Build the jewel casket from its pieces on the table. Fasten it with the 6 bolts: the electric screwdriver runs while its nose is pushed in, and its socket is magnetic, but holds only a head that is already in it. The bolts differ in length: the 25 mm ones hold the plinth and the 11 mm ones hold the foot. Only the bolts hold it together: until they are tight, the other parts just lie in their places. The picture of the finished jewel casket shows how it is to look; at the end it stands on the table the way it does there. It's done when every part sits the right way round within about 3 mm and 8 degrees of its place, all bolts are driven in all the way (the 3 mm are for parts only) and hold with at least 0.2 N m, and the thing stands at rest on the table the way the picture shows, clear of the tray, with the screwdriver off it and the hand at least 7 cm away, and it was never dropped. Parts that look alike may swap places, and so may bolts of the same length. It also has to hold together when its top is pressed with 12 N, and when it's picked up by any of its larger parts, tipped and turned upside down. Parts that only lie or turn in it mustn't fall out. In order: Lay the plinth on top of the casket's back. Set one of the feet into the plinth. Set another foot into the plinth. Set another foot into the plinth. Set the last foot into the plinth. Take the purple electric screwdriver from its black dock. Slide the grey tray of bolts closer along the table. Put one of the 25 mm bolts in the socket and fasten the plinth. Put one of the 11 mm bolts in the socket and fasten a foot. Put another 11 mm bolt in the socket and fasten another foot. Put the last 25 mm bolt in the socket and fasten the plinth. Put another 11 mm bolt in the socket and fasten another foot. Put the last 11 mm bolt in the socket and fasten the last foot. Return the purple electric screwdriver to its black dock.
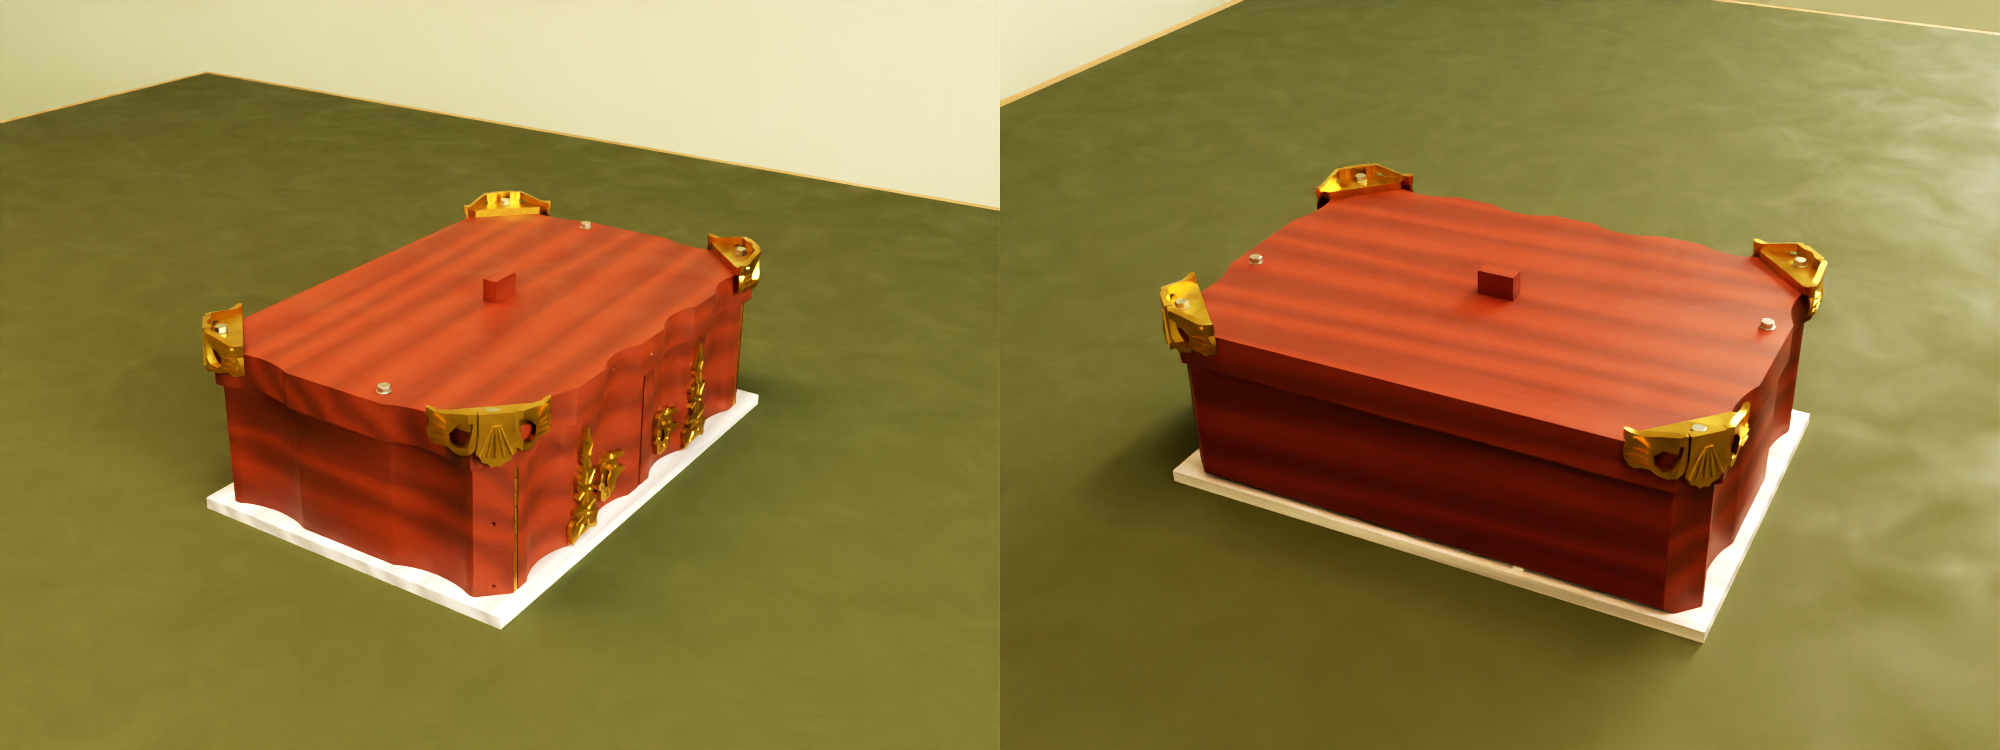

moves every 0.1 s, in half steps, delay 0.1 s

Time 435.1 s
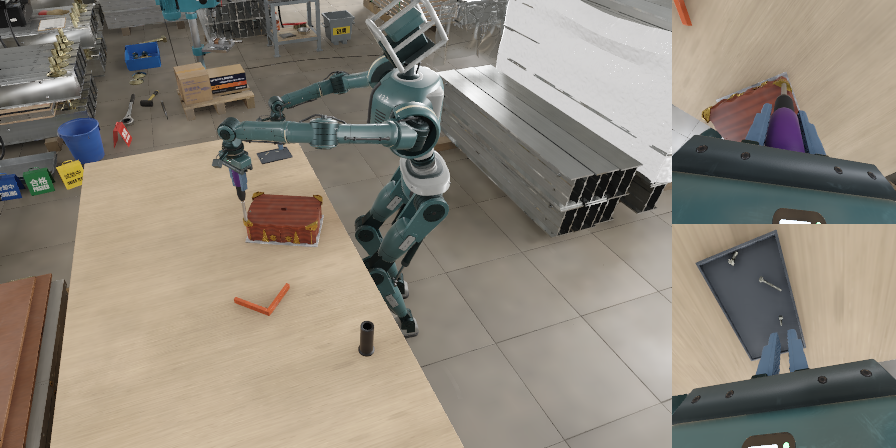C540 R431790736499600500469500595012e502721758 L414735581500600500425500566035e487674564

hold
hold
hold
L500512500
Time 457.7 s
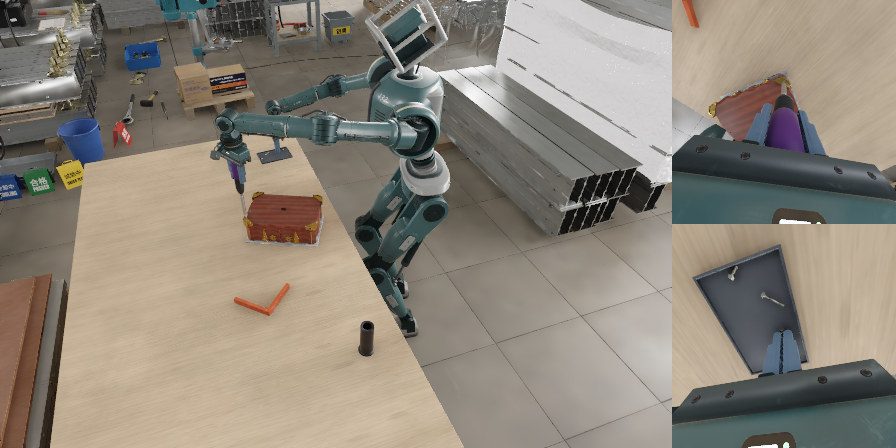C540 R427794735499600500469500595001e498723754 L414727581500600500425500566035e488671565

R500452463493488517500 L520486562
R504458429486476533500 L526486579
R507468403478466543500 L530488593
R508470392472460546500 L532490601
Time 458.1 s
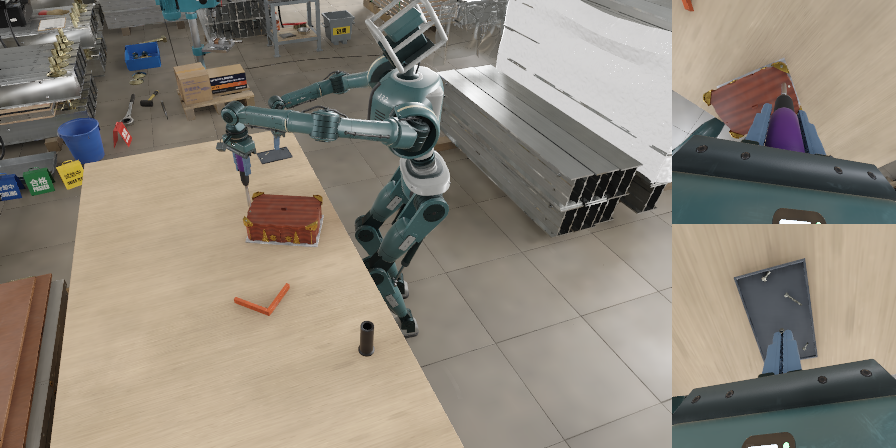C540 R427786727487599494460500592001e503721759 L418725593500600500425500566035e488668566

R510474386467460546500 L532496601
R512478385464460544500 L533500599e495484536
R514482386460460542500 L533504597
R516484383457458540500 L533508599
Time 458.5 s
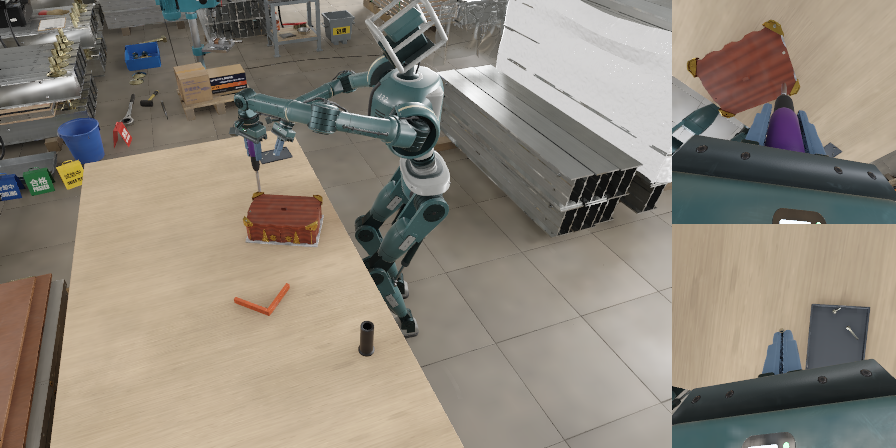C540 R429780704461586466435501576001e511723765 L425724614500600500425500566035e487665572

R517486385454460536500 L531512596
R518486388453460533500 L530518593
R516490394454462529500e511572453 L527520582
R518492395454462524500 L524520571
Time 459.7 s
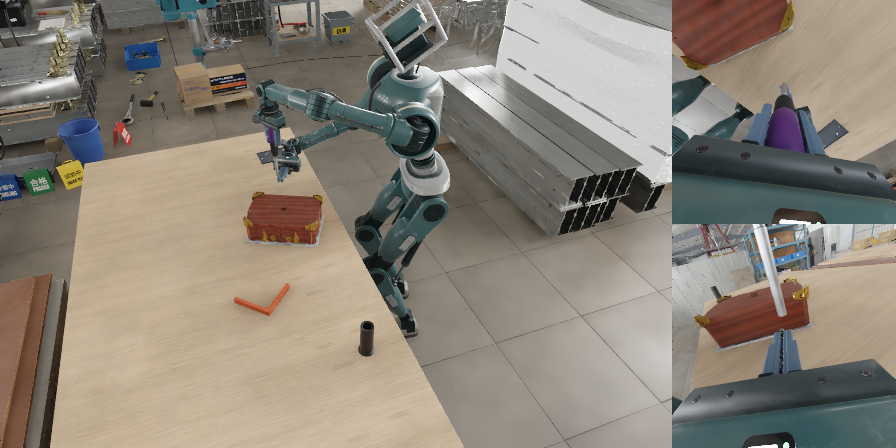C540 R438776651480511403402501521001e516754736 L436733649500600500425500566035e484666592

hold
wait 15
L502500501
L506506506
L509512512
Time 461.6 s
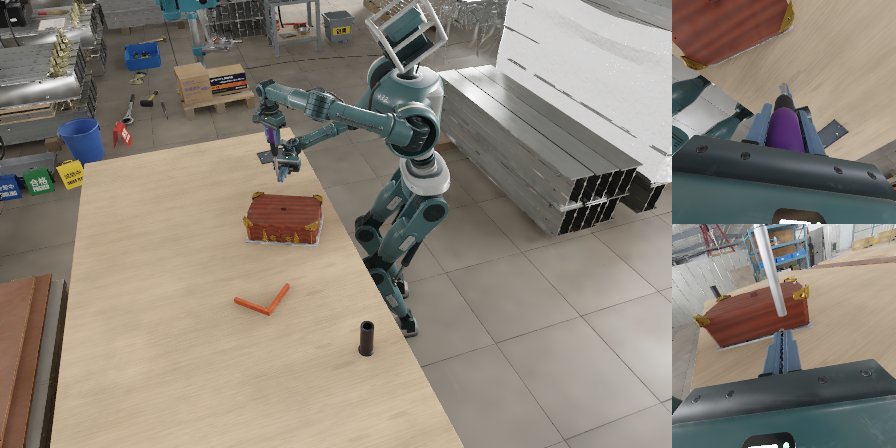C540 R438776651480512403402501521001e516754736 L437733649500600500425500566035e484666592

L509516512
L507516508
R500498500
R500498500499500502500 L500502500
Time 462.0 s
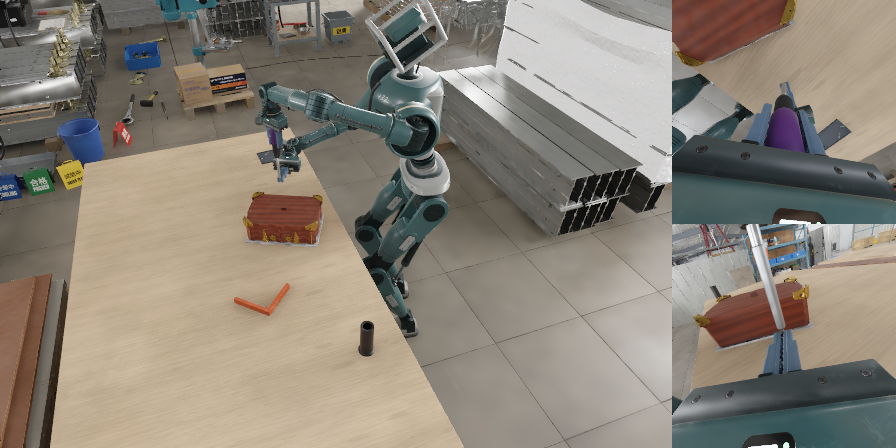C540 R438776651480512403402501521001e516754736 L438736651500600500425500566035e484667592

L501498498
hold
L502498501
L502498504
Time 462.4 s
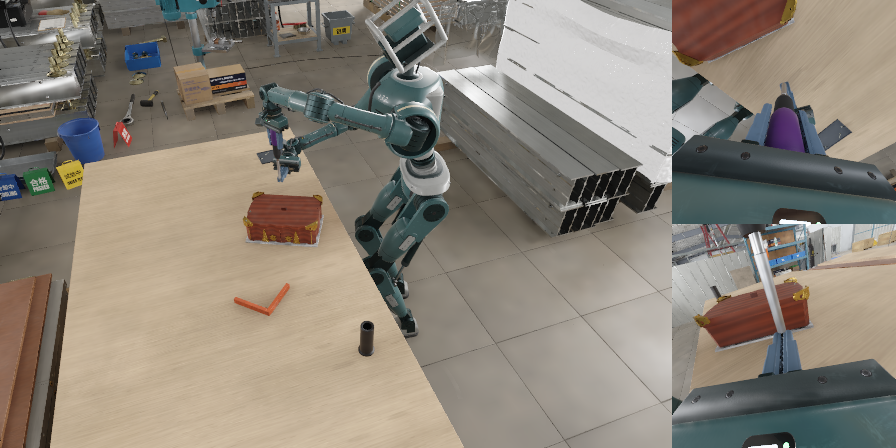C540 R438776651480511403402500521001e516754736 L438737651500600500425500566035e484668592

L500498504
L497498501
hold
L501500498502504501500
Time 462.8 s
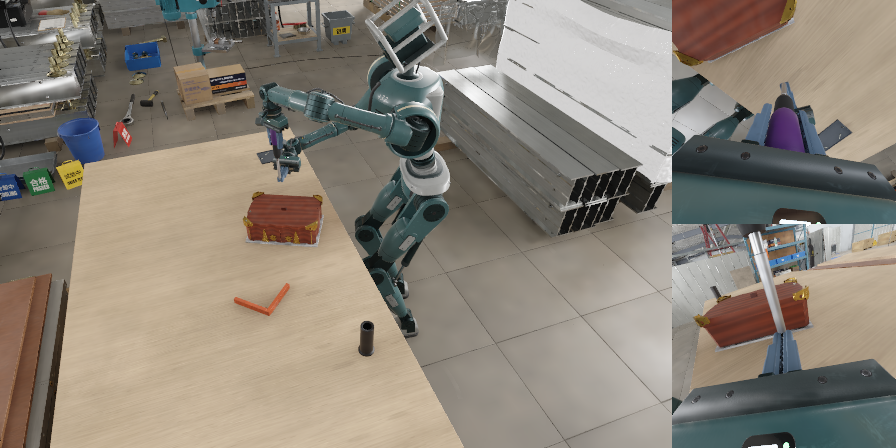C540 R438776651479511403402500521001e516754736 L438737651500600500425501566035e484668593

L503498499501520503500
L503498499500534500500
L501498503500538500500
L498500503500538500500
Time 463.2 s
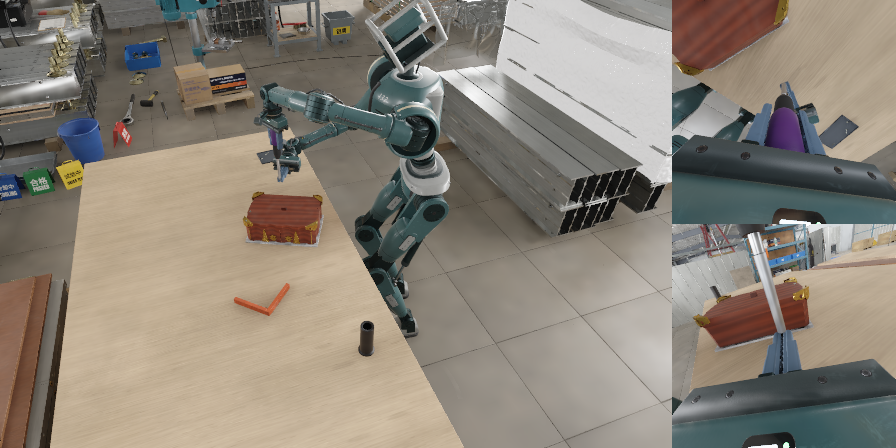C540 R438776651479511403402500521001e516754736 L438737651500600500434500575035e484668592

L496498502500540500500
L496498500502540501500
L499498497502540501500
L502498497502538501500
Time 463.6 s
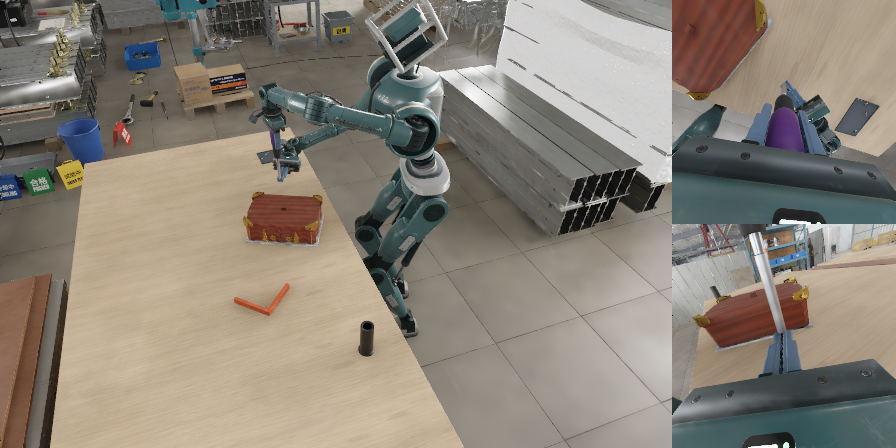C540 R438776651479511403402500521001e516754736 L438737651500600499458501591035e483670592

L503498502502538501500
L502500504500540500500
L500500504500540500500
L498498503502540501500
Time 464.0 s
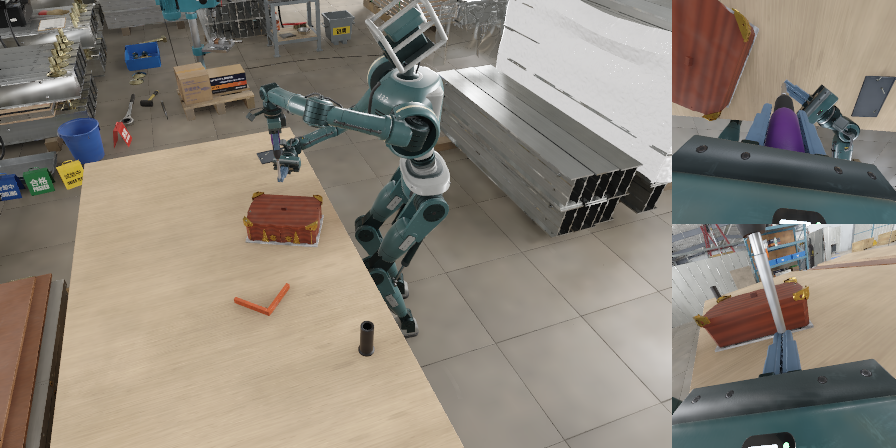C540 R438776651479511403402500521001e516754736 L438737651500600500486500599035e483671591

L497498501502540501500e500500500
L498498499502538501500
L501498498502538501500
L503498499502540501500
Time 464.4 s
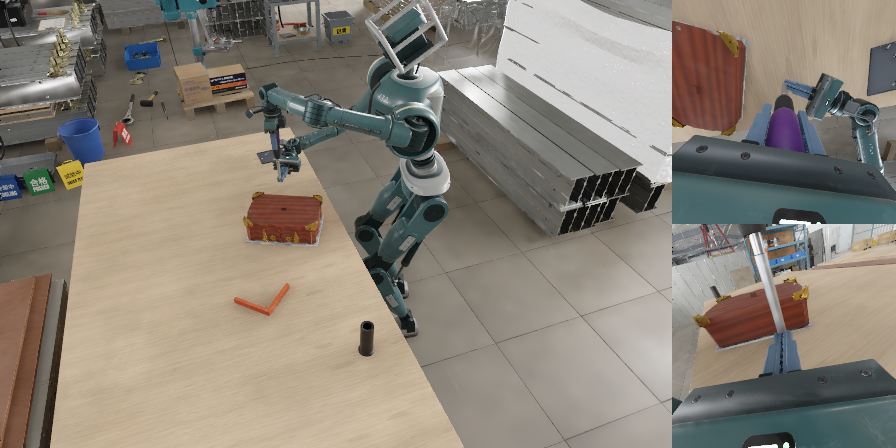C540 R438776651479511403402500521001e516754736 L438737651500600499515501599035e483672592

L502498501502540501500
L501498503500532500500
L498498503500512500500
L499500502502496501500
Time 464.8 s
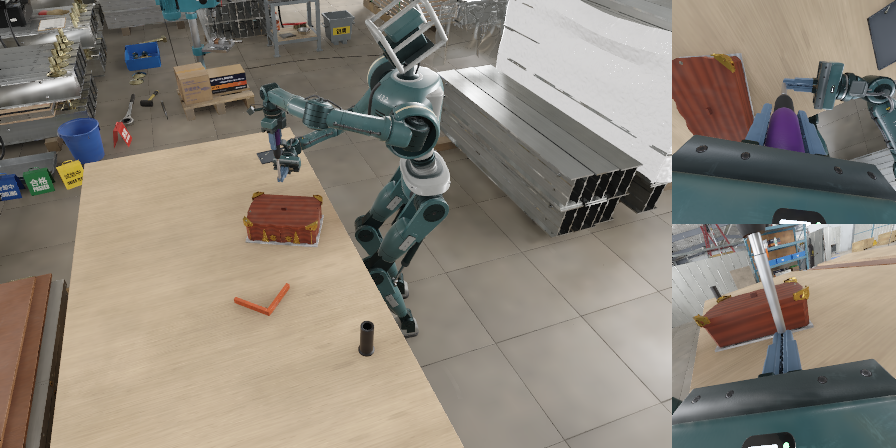C540 R438776651479511403402500521001e516754736 L438737651500600500541501591035e482673591

hold
hold
hold
hold
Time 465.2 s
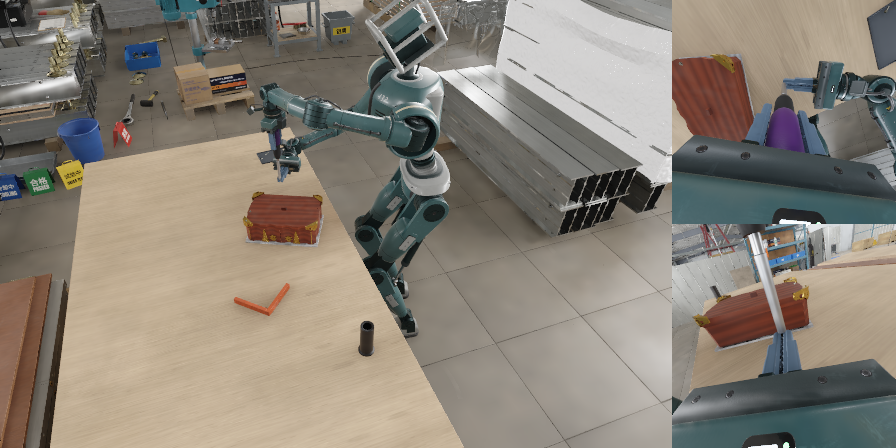C540 R438776651479511403402500521001e516754736 L438737651500600500540500592035e482673591

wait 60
R500500500500500500514
R500500500500500500508
R500500500
hold
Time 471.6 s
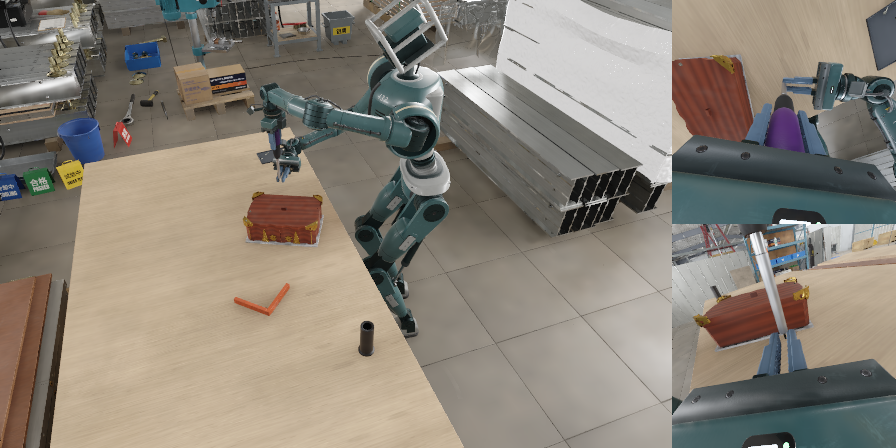C540 R438776651480511403402500521015e516754736 L438737652499600500540500592035e482673591

hold
hold
R503498511 L500488500
R506496531 L500470500
R512484548504494498500 L491456488500490500500
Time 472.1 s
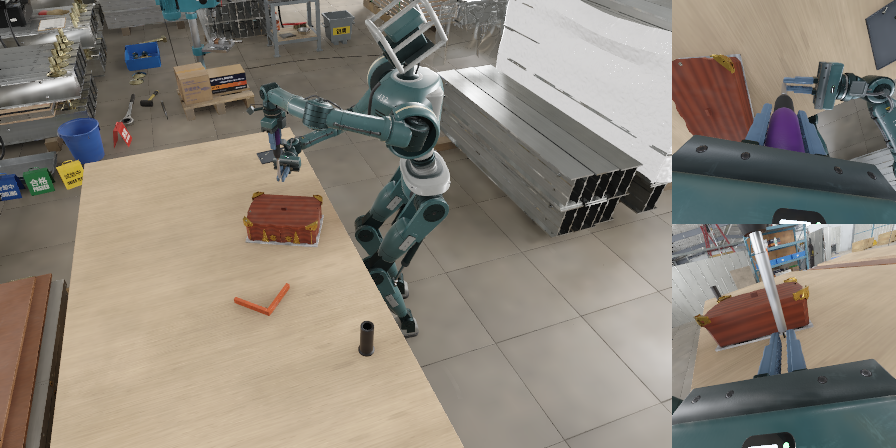C540 R439776652479511403402500521009e516754737 L438736652499600500539500592035e482673591

R520464555510484499500 L477452464500474500500
R522440554519472499500 L464460443500460500500
R524426551526462499500 L455472429500448500500
R526424552532454500500 L451484424500444500500
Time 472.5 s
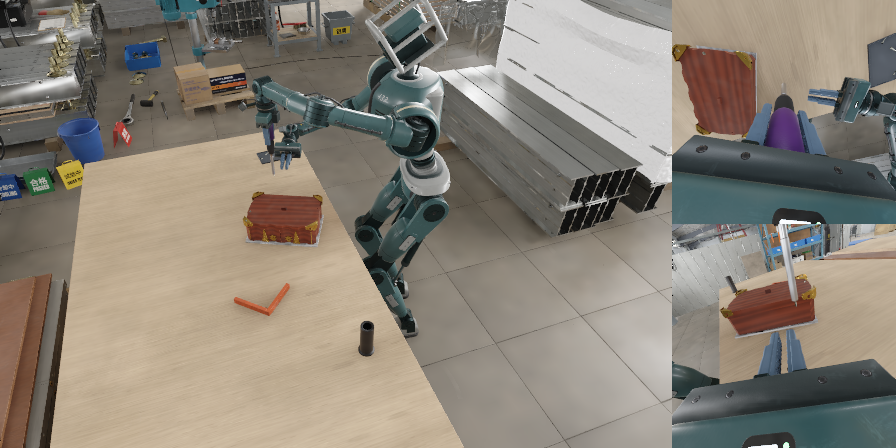C540 R443767663494521402400500507009e515747747 L433727643499600500519500598035e483669588

R528432555536448505500 L449492420500442500500e502498480
R529442558539444508500 L452500427500446500500
R529454558537446512500 L461506439499456502500
R526460559535446515500 L469512453499466502500
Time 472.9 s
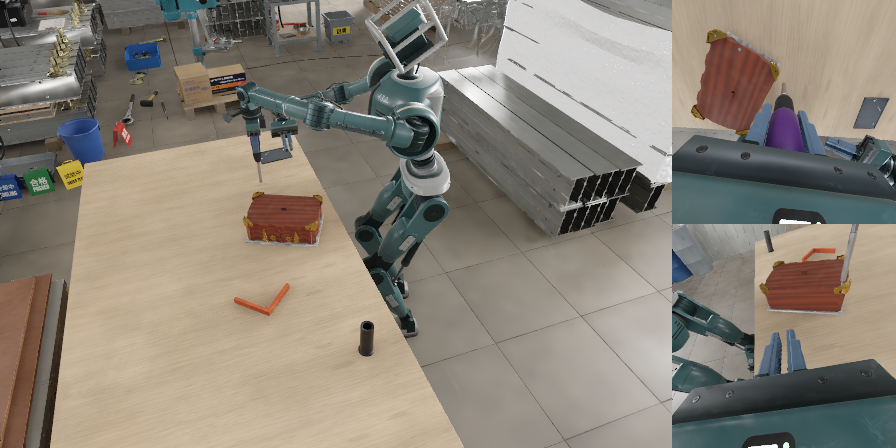C540 R449753675526546415405499470009e504732753 L422726627500600500479500598035e484669583

R525466562534444517500 L475512463499474502500
R523472561532444520500 L486508476500484500500
R521474560530444524500e471440502
R521478560528444527500e479426513
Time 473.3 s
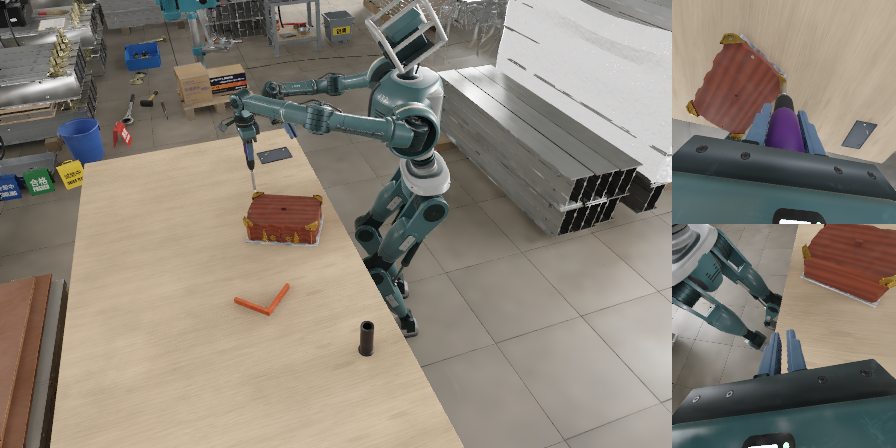C540 R454747688546569444424499435009e496721752 L418729620499600500463500593035e483672582

R518480561524444530500e488422521
R517484560522444531500e500426525 L500498500
R513486558518446533500e509430528
R511488557513446535500e521436532
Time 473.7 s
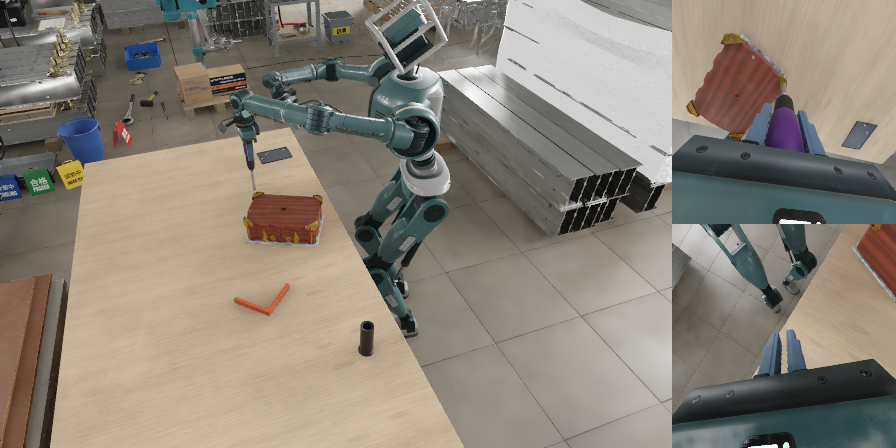C540 R458743700545586477456499410009e493705756 L418729620499600500463500593035e483672582

R510492556510446535500
R507496557507446536500
R508498555504448537500
R508500551501452535500
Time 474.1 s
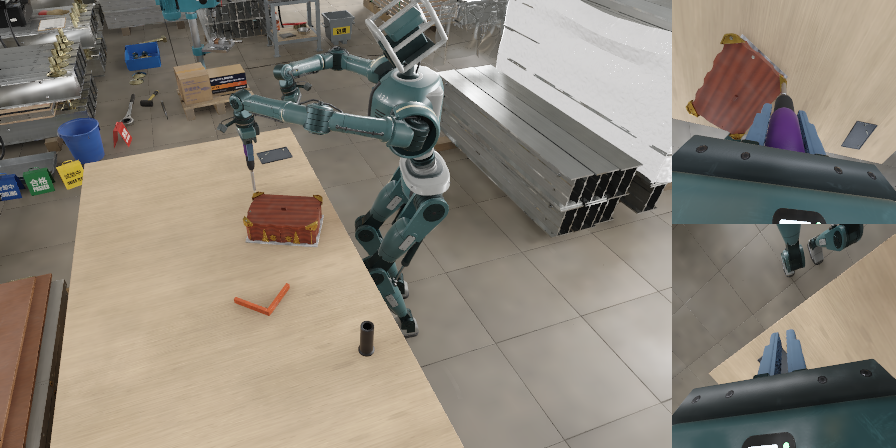C540 R460741712525597498495499400009e499696764 L418729620499600500463500593035e483672582

R508502543497456530500
R507506536496464523500
R505506528497474517500
R502504517498482512500
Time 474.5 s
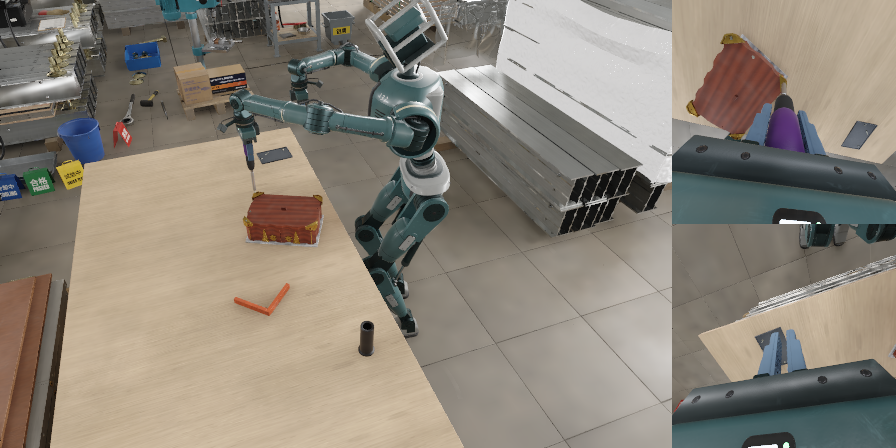C540 R461742720506600500522499402009e512695773 L418729620499600500463500593035e483672582

hold
hold
hold
hold
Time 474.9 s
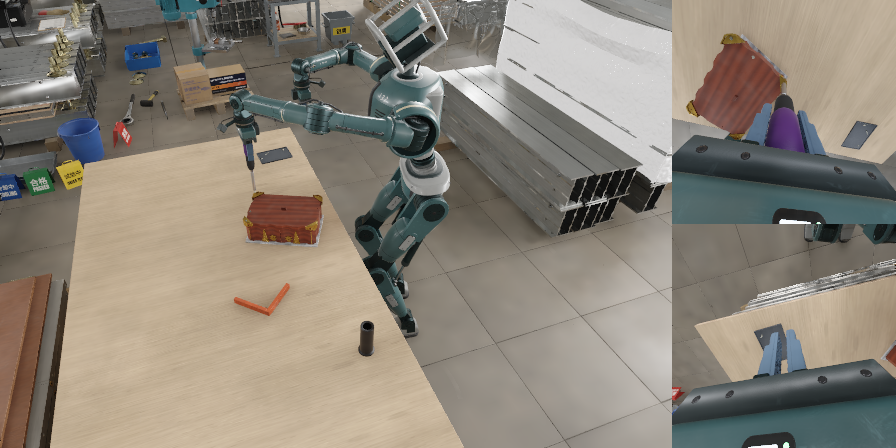C540 R462743722500600500530500405009e515695775 L418729620499600500463500593035e483672582

hold
hold
hold
hold
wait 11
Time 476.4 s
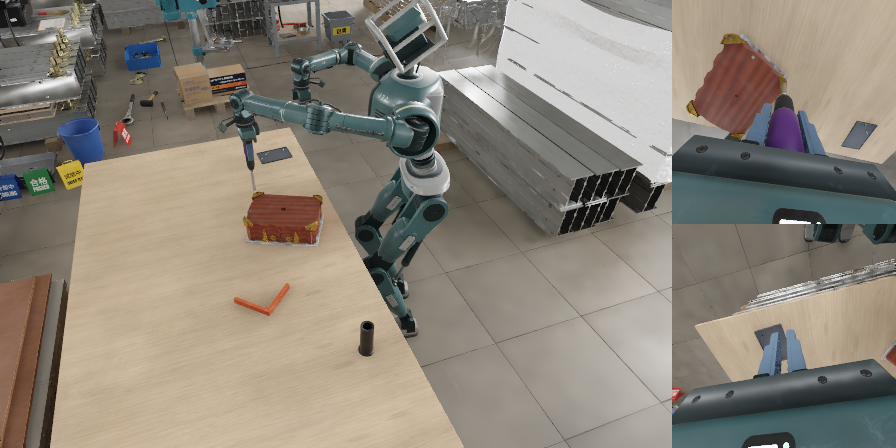C540 R462743722501600500530499405009e515695775 L418729620499600500463500593035e483672582

hold
L502500501
L505504503
L507506504
L507506504
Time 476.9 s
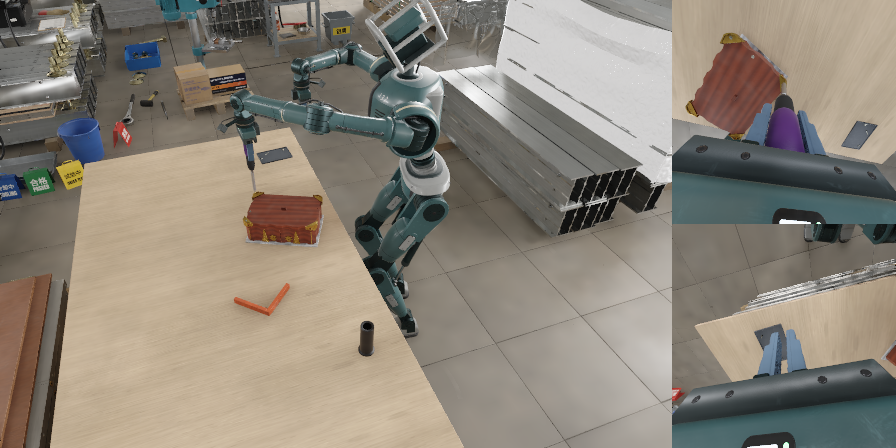C540 R462743722501600500530499405009e515695775 L418730620499600500463500593035e483672581

L505506503
L503506502
L502504501
L500502500
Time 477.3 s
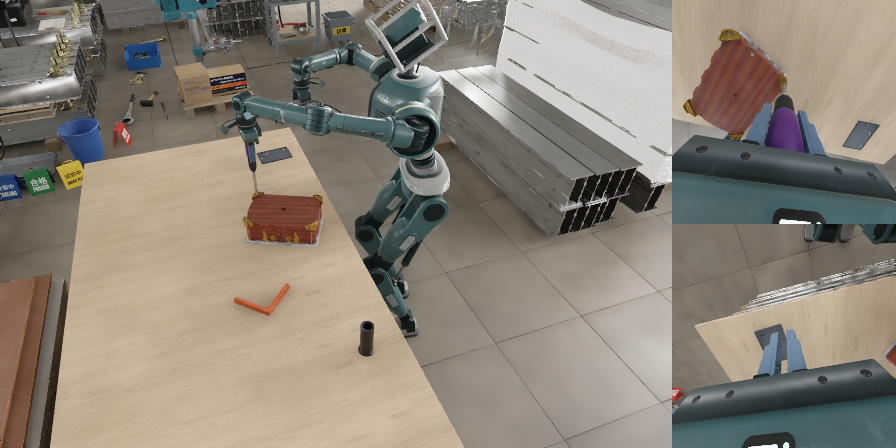C540 R462743722501600500530499405009e515695775 L419731621499600500463500593035e483672581

hold
L500500500
L500500500
L498500499
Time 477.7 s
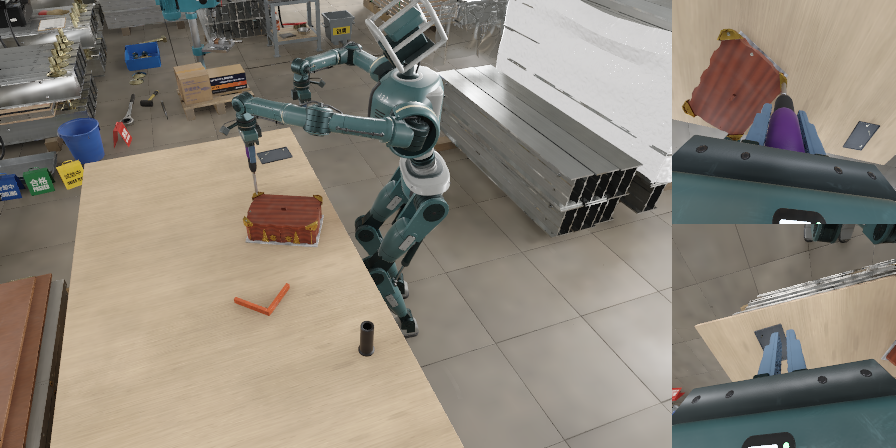C540 R462743722501600500530499405009e515695775 L419732621499600500463500593035e483672581

L501498498
L503498499
L504498500
L503498502
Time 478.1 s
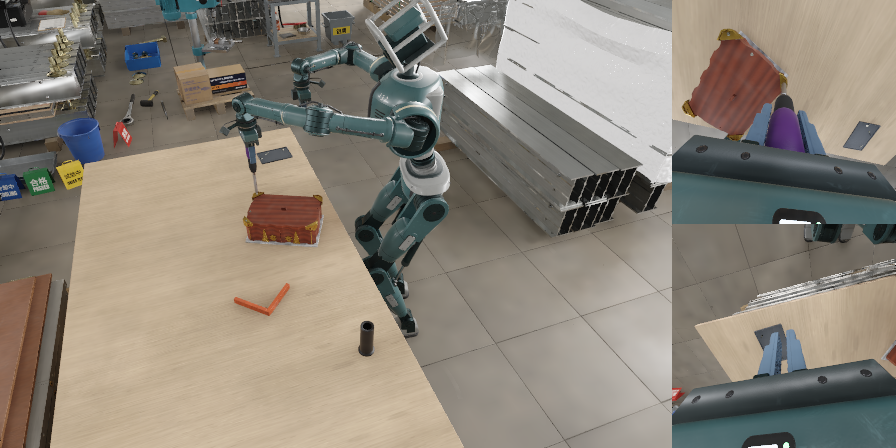C540 R462743722501600500530499405009e515695775 L419732621499600500463500593035e483672580

L501498503
L498500503
hold
L500500500
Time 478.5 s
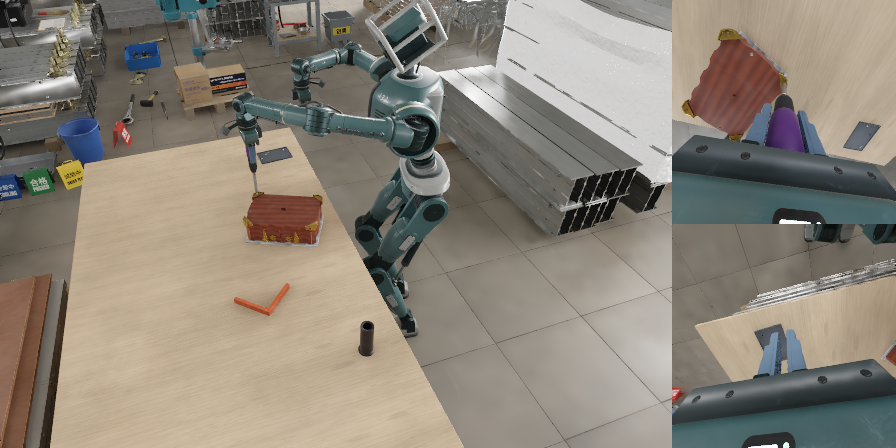C540 R462743722501600500530499405009e515695775 L419732621499600499463500593035e483672581

L501502498
L501506498
L502508501
L502508501
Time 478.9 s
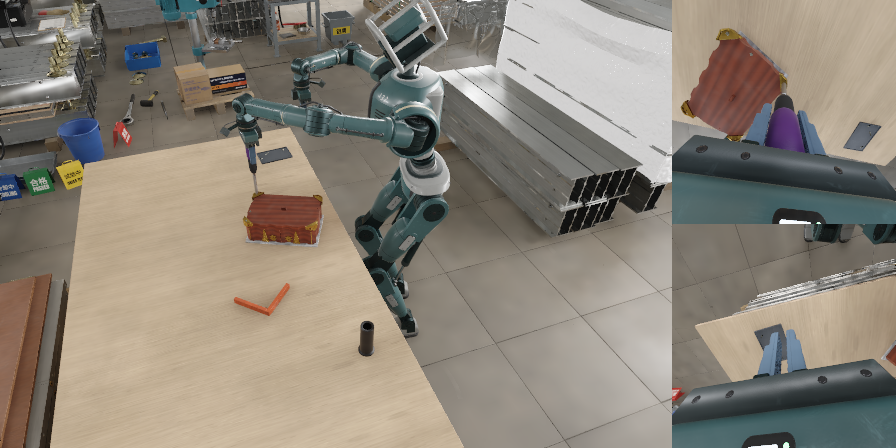C540 R462743722501600500530499405009e515695775 L419733621499600500463500593035e483673580

L500498500
L500498500
hold
hold
